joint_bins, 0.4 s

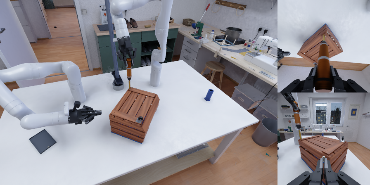R joints -64 72 -55 112 -27 54 132, 420 -223 185, 0 99 -15, 100 0 0, 2. L joints 49 4 -36 98 32 82 81, 251 24 374, 48 6 -87, -14 99 0, 31. Camera 1016 -216 807, -71 29 -64, 36 93 3

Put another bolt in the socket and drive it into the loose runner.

128 128 128 128 128 128 128 5 127 127 128 119 127 136 135 3
